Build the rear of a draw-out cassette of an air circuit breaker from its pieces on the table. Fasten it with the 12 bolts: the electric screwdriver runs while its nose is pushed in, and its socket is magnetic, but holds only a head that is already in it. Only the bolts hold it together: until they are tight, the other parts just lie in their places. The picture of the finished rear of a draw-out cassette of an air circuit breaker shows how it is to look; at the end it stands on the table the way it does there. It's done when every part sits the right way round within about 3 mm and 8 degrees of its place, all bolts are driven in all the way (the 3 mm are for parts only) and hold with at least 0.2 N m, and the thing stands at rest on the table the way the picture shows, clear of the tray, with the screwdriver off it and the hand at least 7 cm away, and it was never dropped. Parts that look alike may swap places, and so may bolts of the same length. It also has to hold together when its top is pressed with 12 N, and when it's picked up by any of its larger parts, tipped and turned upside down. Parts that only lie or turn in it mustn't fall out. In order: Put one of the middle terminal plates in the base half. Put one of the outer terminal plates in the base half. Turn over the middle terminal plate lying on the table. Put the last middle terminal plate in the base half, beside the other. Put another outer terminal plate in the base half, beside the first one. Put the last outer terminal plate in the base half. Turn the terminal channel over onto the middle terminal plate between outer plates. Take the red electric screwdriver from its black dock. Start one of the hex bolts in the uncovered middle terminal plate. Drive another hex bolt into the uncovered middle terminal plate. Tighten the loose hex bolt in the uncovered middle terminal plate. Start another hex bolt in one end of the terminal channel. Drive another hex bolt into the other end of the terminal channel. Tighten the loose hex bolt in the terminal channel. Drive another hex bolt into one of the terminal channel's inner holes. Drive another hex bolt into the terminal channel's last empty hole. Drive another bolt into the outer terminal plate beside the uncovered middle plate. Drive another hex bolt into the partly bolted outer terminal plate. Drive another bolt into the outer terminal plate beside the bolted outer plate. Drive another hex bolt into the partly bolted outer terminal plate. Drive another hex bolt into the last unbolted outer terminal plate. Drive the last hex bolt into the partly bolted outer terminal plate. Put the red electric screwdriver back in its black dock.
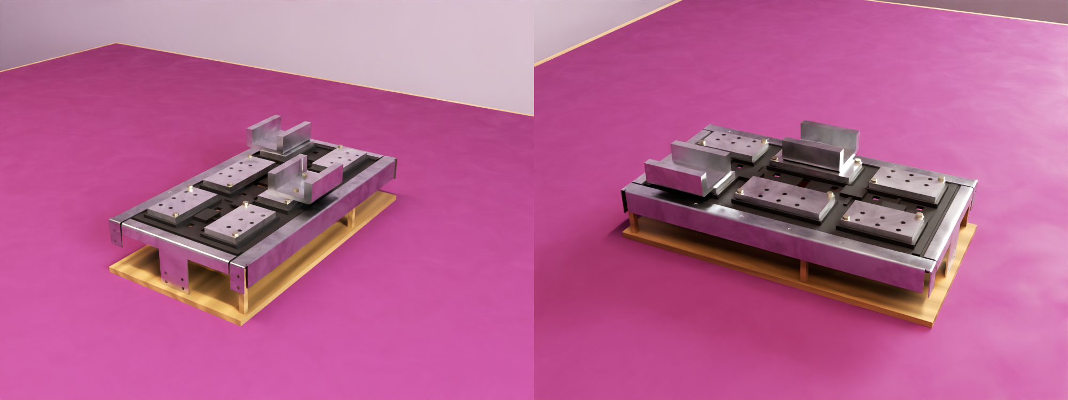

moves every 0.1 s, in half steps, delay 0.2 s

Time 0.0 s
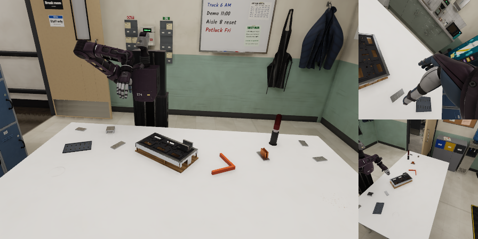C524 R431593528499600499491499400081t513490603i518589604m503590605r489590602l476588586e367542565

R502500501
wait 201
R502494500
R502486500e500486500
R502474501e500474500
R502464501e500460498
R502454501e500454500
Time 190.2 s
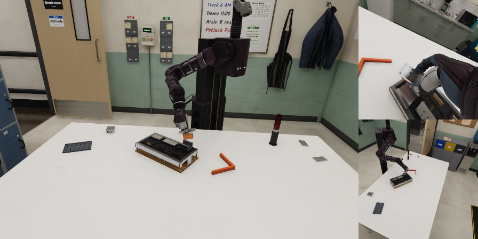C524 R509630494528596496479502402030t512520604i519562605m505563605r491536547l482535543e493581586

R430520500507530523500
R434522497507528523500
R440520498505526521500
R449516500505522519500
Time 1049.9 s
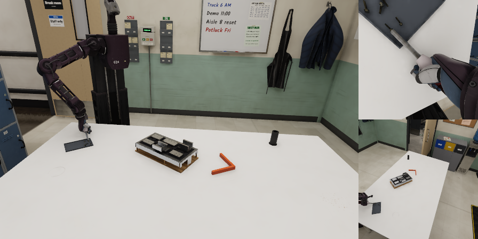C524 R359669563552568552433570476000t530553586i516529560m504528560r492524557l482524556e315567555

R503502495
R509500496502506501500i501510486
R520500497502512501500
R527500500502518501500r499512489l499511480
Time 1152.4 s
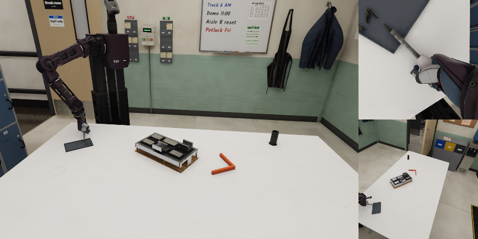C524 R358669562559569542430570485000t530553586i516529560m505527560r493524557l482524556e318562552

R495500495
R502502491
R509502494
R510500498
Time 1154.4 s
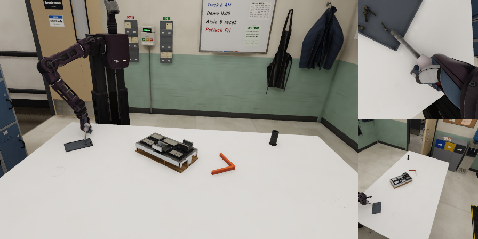C524 R363669564565568534429570495000t530553586i516529560m505527560r493524557l482524556e319564552

R538496497500536500500
R538496495500534500500
R526498498500524500500
R512498499
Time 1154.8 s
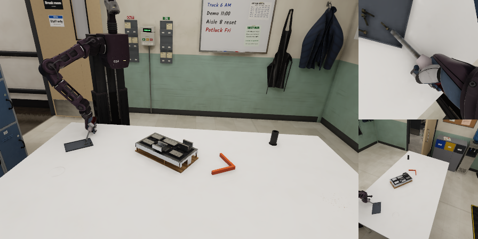C524 R371669563571568518429570512000t530553586i516529560m505527560r493524557l482524556e321567552

hold
hold
hold
hold
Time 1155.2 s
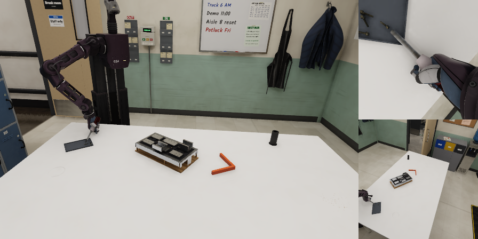C524 R374669562572568510431570520000t530553586i516529560m505527560r493524557l482524556e322568552

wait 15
Rr498511488
hold
hold
hold
hold
hold
R499498502500498502500
R490498500499490502500
R483498498499486502500e501490494
R487500499500488500500r499512489
R496502499
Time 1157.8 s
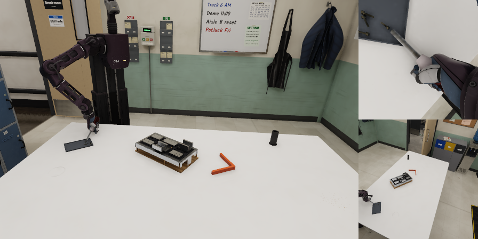C524 R373669562572569513430570516000t530553586i516529560m505527560r492524556l482524556e321568552

R502502500
R504502499
R503500497
R501498496
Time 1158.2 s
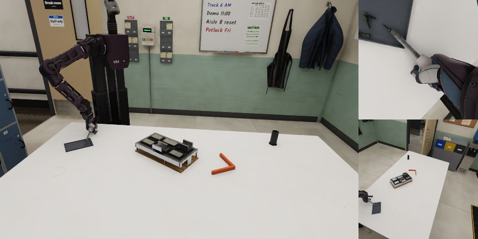C524 R372669561571568516430570514000t530553586i516529560m505527560r493524557l482524556e322567551

R497498497500494502500m499511490
R491500498500488502500
R489500498500486500500
R489500498500486500500
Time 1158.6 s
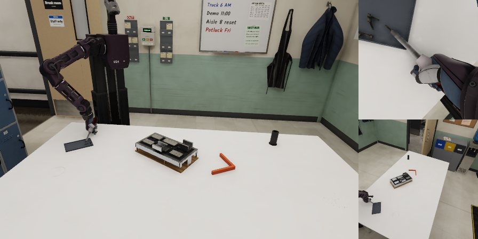C524 R371670560571569517429570512000t530553586i516529560m504527560r493524557l482524556e322567551

R494498499
hold
hold
hold
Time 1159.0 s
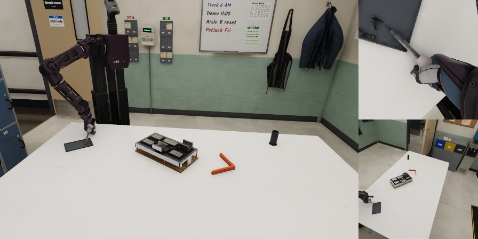C524 R369670560569569522429570506000t530553586i516529560m504528560r493524557l482524556e322566551

hold
hold
hold
hold
Rm500510490
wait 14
R500500502
hold
R494500501500494502500
R485500499502484501500
R476500495502478500500
R474500494502474500500i502510487
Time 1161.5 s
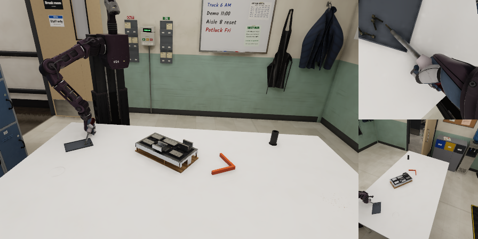C524 R369670560569569523429570505000t530553586i516529560m505527560r493524557l482524556e322566551

R472500494502474501500
R473500492502474501500
R473500490502474501500
R474500488502474501500
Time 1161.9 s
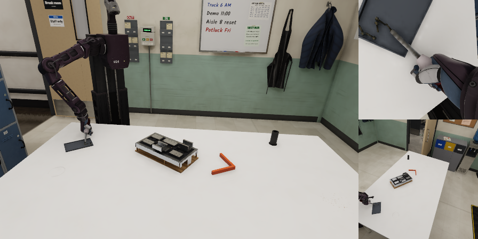C524 R363670558564569535429570493000t530553586i517529560m505527560r493524557l482524556e321564551

R482500492502480501500
R491500496
hold
hold
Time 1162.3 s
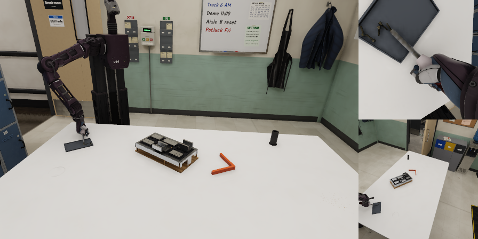C524 R358670556557569545431570481000t530553586i517529560m505527560r493524557l482524556e320563551

hold
hold
Ri501510487
hold
hold
Rm500511490
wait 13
R501498506
R502496508
R502494508
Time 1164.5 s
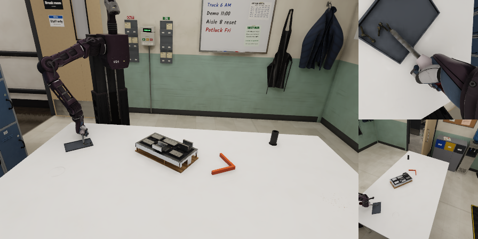C524 R357670556557569545431570480000t530553586i516529560m505527560r493524557l482524556e320563551

R503494505
R509494504502508500500
R517496502500518500500
R521498503500524500500
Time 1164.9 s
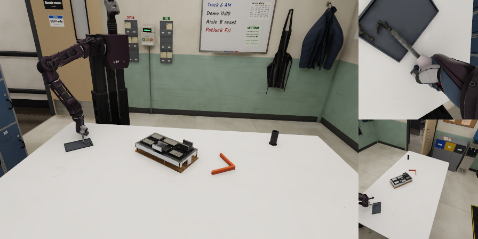C524 R357669557556569546431570481000t530553586i516529560m505528560r493524557l482524556e320563551

R524500505500524502500
R519502502500516502500
R512504499i501509486r498511489
R505504497
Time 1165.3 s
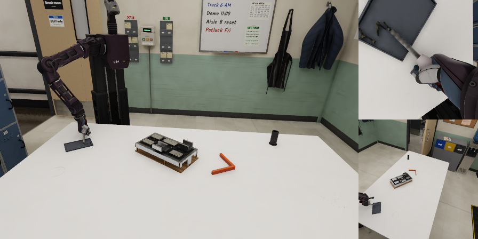C524 R361669557563568538429570491000t530553586i517529560m505528560r493524557l482524556e320564551

R501502496
R497500495500496500500
R492498494502490500500
R488498495502486501500
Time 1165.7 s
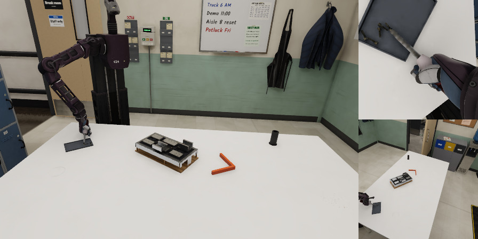C524 R363670556564569535429570492000t530553586i516529560m505527560r492524557l482524556e321564551

R488498493502486501500
R488498491502486501500
R488498491502486500500
R488498491502486500500
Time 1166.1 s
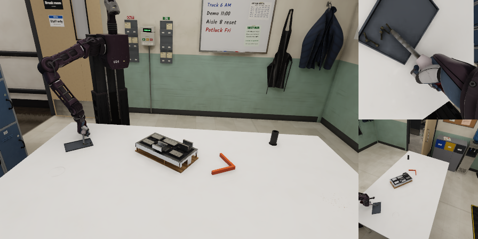C524 R360670554561569540430570487000t530553586i516529560m505528560r492524557l482524556e320564551

R488500491500488502500
R490500494500492502500
Re507498494
hold
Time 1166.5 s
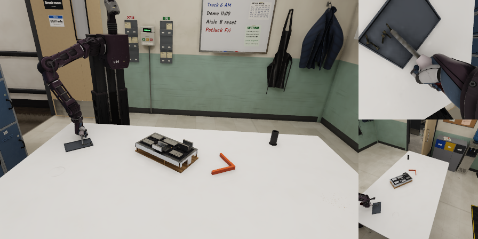C524 R357670552557568546431570480000t530553586i516529560m505528560r492524557l482524556e320563551

hold
Rm499510490r499512489
hold
hold
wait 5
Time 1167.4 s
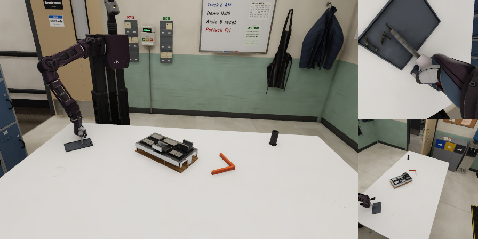C524 R357670552556569546432570479000t530553586i516529560m505527560r493524557l482524556e321563550

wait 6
Rm500510490
hold
hold
R509500502502506501500
R519500504502516501500
R519498504502516501500
R510498500r499511489
R503498495
R500498492
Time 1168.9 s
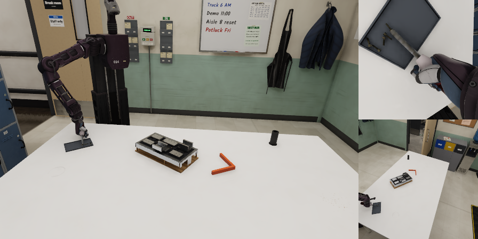C524 R359670552559569542430570484000t530553586i516529560m505527560r493524557l482524556e321563550

hold
hold
hold
Ri501510487
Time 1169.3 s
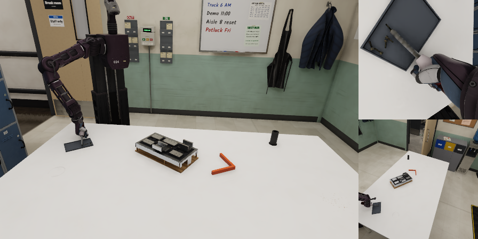C524 R359670550560569542430570485000t530553586i516529560m505527560r493524557l482524556e322563550

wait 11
Rr498511489
hold
hold
Rl499510481
hold
hold
hold
hold
hold
R496498499500496500500
R489496496500490500500
R486496493502486501500
R488496491502486501500
R492498492500490500500
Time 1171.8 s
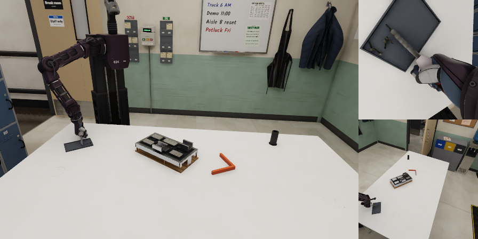C524 R358670550558569544431570483000t530553586i516529560m505527560r492524557l482524556e321563550

R495498497r499511488
R500498502500498502500i501509486l499511481
hold
hold
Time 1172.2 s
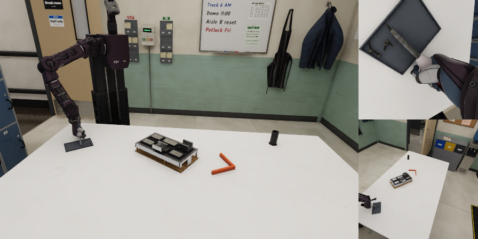C524 R356670548555568548432570478000t530553586i516529560m505527560r492524557l482524556e321563550

Rm500511490
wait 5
Rr499512489
hold
hold
Rl500511481
hold
hold
Ri502509486
hold
hold
hold
Ri501509486
Rm499510490
Rr498511489l499511481
R504496501500504502500
R513496501503512503500
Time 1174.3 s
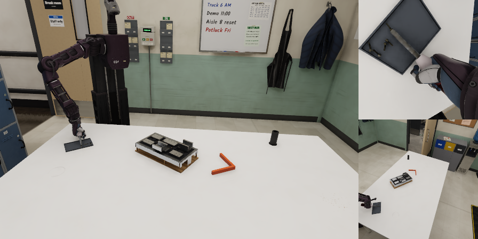C524 R356669548555568548432570478000t530553586i517529560m505528560r493524557l483524556e321563550

R520494499505520505500
R524494498505522505500
R520496499507520503500
R512498499504512499500
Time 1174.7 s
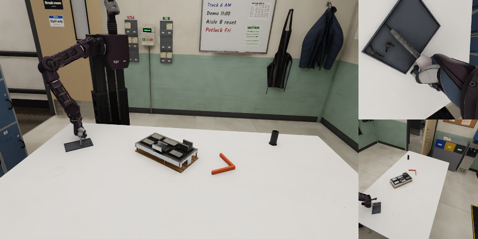C524 R359669548558568545429569486000t530553586i517529560m504527560r492524557l482524556e322563550

R504500501501504498500
R501502504499502496500l498510481
R499500506501502496500
R501498506504504491500
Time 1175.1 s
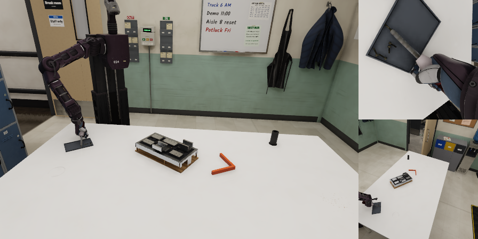C524 R361669548562567541429570492000t530553586i517529560m504527560r492524557l482524556e322564550

R505496503505506488500
R504496499505504488500
R503498497504504493500l500511481
R504498499505502495500
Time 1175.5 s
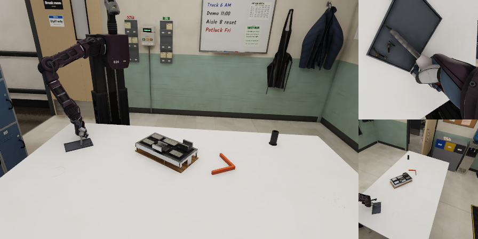C524 R361668548567563540434575495000t530553586i517529560m504527560r492524557l481524556e321564551

R504498499503502495500
R502498501
R499500506503502497500m500511490
R501498506504504491500
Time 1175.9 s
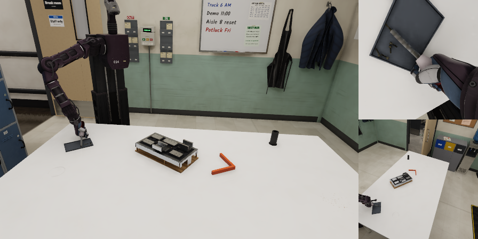C524 R362668548571559539437578497000t530553586i517529560m504527560r492524557l482524556e320564551

R503498503503506487500
R504498499504506489500r499511489
R504498499504504493500
R504500499503502493500
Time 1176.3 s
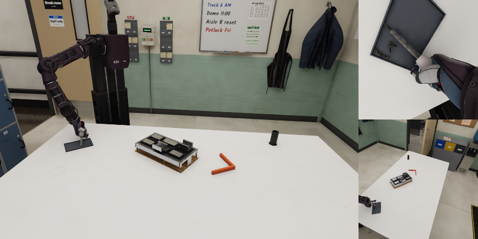C524 R362668548576554537442582499000t530553586i517529560m505527560r492524557l482524556e319565552

R502500501501502494500
R501498504i501510486
R501498504503502495500
R503498503502504491500
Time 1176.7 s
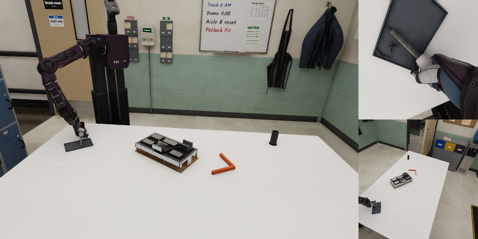C524 R362668548579550536447585500000t530553586i517529560m505527560r493524557l482524556e318565553

R502498501503506487500
R502498501504504489500
R502498500502502491500
R504500499501502494500
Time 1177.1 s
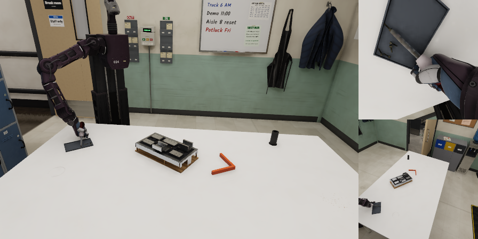C524 R363667548583544534453588502000t530553586i516529560m505527560r493524557l482524556e316566555

R504500499501502494500
R503500503
R501500504501502496500
R501498504502504491500
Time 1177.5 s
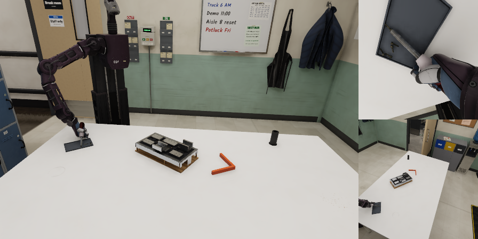C524 R363667547586540533457590502000t530553586i516529560m505527560r493524557l482524556e315568556

R500498502503506487500
R502498500504504489500
R501498498502502491500
R503500497501502494500
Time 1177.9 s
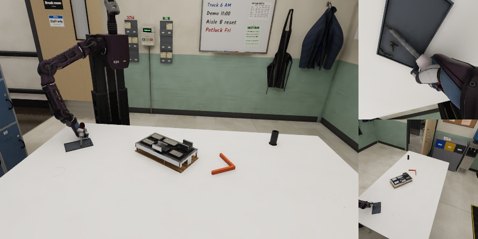C524 R363667548589533531464593503000t530553586i516529560m505527560r493524557l482524556e314569557

R502502500501502494500
R502500500500502492500
R502500501501502494500
hold
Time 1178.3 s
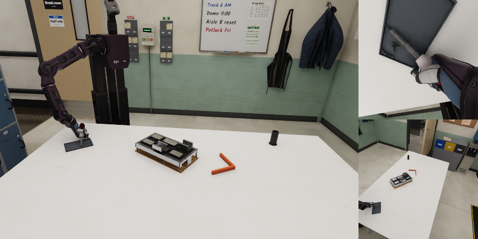C524 R364667547591529529469595503000t530553586i516529560m505527560r493524557l482524556e314571558

hold
hold
hold
Re473528543
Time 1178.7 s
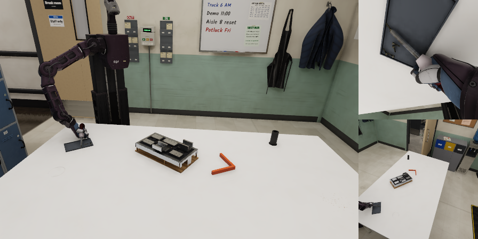C524 R364667547592527529471596503000t530553586i516529560m505527560r493524557l482524556e314571559

hold
R492500500500502502500
hold
hold
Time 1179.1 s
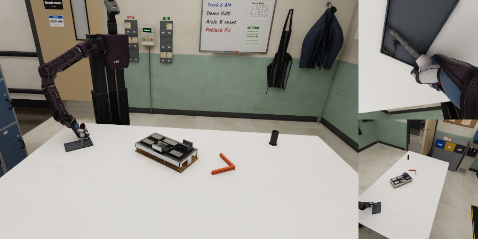C524 R364667547592527529471596503000t530553586i516529560m505527560r493524557l482524556e311574563

hold
hold
hold
hold
hold
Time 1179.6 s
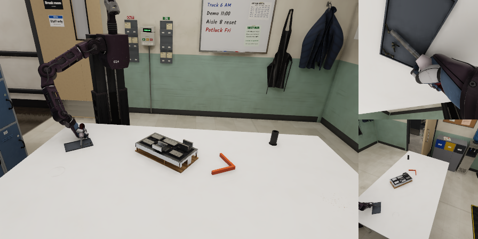C524 R364667547592526528472596503000t530553586i516529560m505527560r493524557l482524556e310575565

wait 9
Ri501510487
R505496503502504501500
R508490506504508501500
R512488505504508501500
R513492503
R515496501m500510489
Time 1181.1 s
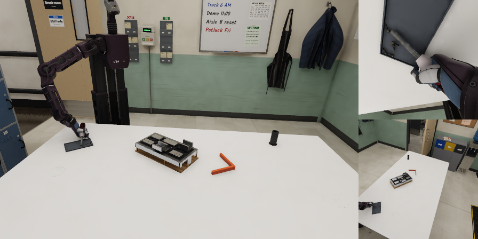C524 R365666548593526526472596505000t530553586i516529560m505528560r493524557l482524556e309574565

R514500499
R511498495502500501500
R504496493505500503500
R500496492505500503500
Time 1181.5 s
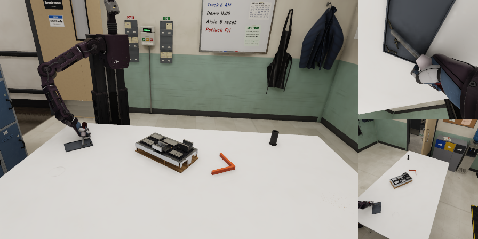C524 R367666548593526525472596506000t530553586i516529560m505527560r493524557l482524556e310574564

R497496495i501509486
R496498499498500500500
R494500501
R494502501496500501500
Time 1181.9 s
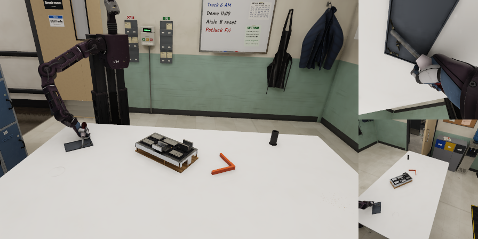C524 R367665546593526526471595509000t530553586i516529560m505527560r493524557l482524556e311574563

R494500499
R494500499498500500500
R494500499498500500500
R497500503498500500500
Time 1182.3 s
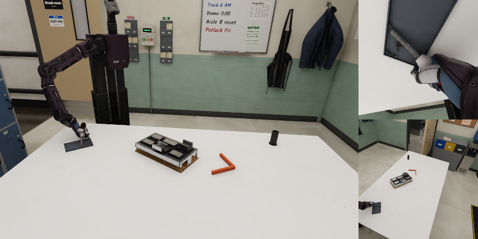C524 R365666546593526525472596507000t530553586i516529560m505527560r493524557l482524556e310574564

R501498506m500511490
R502496510
R499496513
R486496510500492500500
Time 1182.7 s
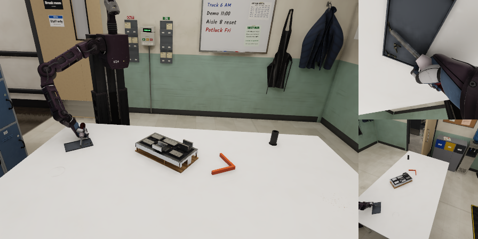C524 R365666546593526525472596506000t530553586i516529560m505527560r493524557l482524556e310574564

R472496505500480500500
R461498501500470502500
R459498500500466502500m499510490
R469498501500474502500
